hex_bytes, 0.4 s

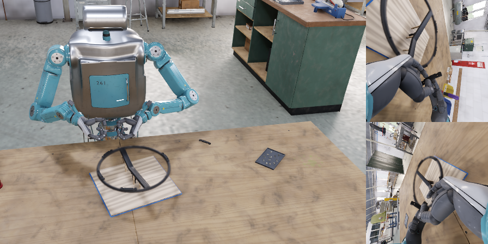R -288 910 1409, 99 -10 6, 11 62 -78, 11, tips 18 28 107, 18 65 108, 6 43 74. L -256 918 1418, -88 -22 -42, -15 -71 68, 0, tips 18 -37 106, 18 -58 107, 7 -45 63. Base. Camera 1093, 3 52 85, 100 -5 0

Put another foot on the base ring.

85385470178355A621E0F8008008008008008008008008009DE6386F4A5A59F8B3FED800800800800800800800800800800800800
